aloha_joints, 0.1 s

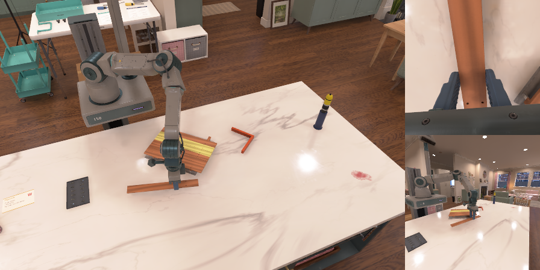R joints -52 74 -55 88 -110 -57 81, 600 182 62, 0 0 -100, -96 28 0, 35. Torso joints 592. Base. Camera 1292 34 1047, -66 26 -70, 38 92 -1
[-0.914, 1.294, -0.958, 1.539, -1.925, -0.994, 1.421, 0.32, 0.592, 0.000, 0.000, 0.000]

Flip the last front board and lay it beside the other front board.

[-0.925, 1.257, -0.984, 1.550, -1.959, -1.028, 1.432, 0.27, 0.592, 0.000, 0.000, 0.000]
